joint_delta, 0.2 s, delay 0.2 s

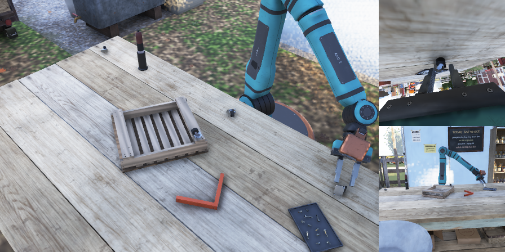R joints -74 -3 131 -73 40 106, 355 529 37, 72 31 -62, -39 92 0, 34. Base. Camera 1161 638 889, -52 -52 -68, -70 72 -1

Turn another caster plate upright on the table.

R502510507478493527500
